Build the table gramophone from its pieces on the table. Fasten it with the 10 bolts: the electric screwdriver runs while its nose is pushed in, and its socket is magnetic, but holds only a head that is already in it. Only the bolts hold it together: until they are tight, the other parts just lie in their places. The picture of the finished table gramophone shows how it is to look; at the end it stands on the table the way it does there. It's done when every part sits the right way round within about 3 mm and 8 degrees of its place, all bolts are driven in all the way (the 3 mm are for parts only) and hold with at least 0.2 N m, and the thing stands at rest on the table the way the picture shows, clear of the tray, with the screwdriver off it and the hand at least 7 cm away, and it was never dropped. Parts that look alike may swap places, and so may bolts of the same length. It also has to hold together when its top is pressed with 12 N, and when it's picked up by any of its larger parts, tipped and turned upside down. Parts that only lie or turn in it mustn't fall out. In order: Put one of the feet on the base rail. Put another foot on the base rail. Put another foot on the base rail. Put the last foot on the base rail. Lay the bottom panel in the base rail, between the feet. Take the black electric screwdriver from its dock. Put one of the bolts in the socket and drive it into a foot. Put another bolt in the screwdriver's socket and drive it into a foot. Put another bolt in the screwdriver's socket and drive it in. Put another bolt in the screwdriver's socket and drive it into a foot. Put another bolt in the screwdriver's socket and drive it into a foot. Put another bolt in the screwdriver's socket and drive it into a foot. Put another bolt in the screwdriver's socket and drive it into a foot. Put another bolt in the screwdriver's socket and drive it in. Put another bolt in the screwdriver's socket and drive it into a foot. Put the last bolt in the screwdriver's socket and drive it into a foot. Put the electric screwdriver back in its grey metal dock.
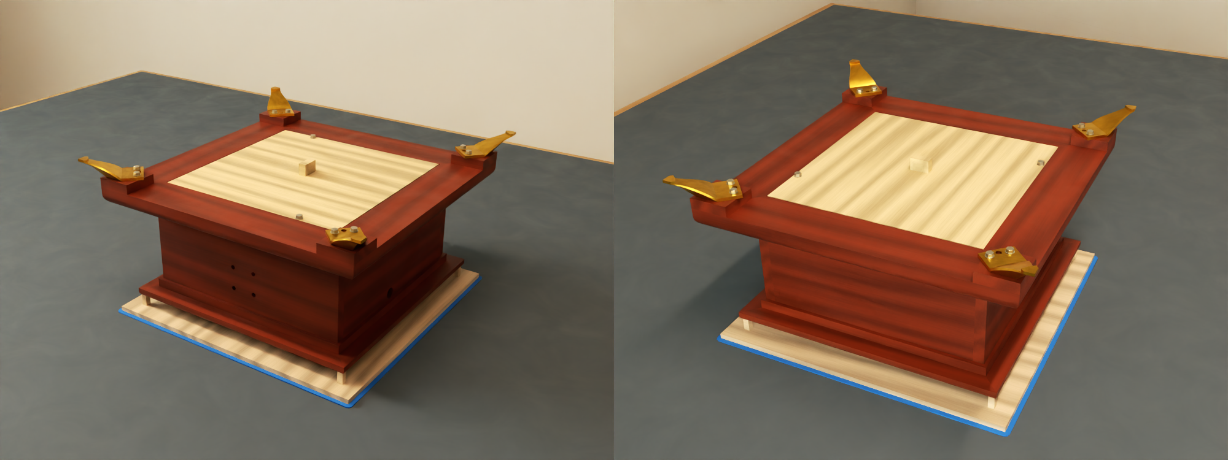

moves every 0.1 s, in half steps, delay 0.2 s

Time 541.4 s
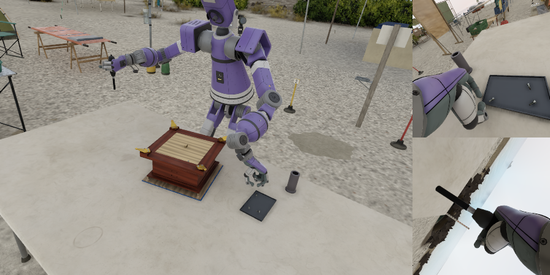C530 R370609615401510498503508400000t512551618i520532617m507541572r490539569e441610709 L570685476495598482400495496003t517466606i518440608m506457574r490460566e586615544

hold
hold
hold
hold
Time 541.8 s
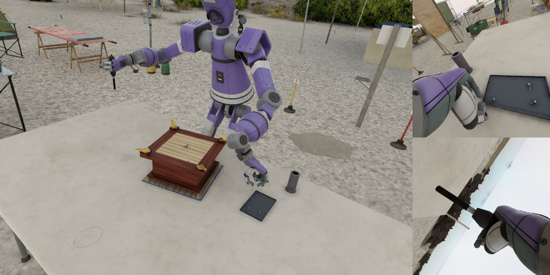C530 R370609615401510498503508400000t512551618i520532617m507541572r490539569e441610709 L570685476495598482400495496003t517466606i518440608m506457574r490460566e586615544

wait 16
L501502498t500498500i500502500
L504508493500504500500t500498499i500503499m500500499r500500499
L507516488499508502500t500498499m500500497r500500497
L507522483500512504500t500498499i500502499m500500497
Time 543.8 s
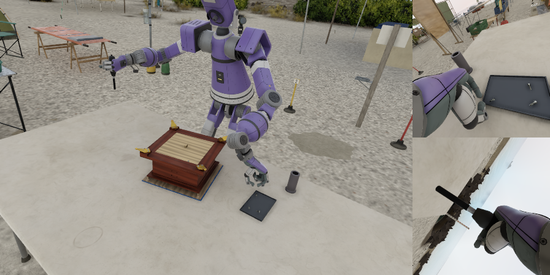C530 R370609615401510498503508400000t512551618i520532617m507541572r490539569e441610709 L571685476495598482400495496002t517466606i518441608m506457574r490460566e586615544

L508526482501512503500t500500501i500499500m500500501r500500501
L508522486499508502500
L505518491499506502500
L502516497
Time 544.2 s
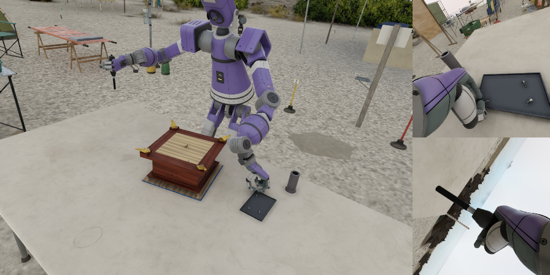C530 R370609615401510498503508400000t512551618i520532617m507541572r490539569e441610709 L572690473492598483400493503000t517464606i518442607m506457572r490460564e585616544

L498514499
L498508499
L500508500
hold
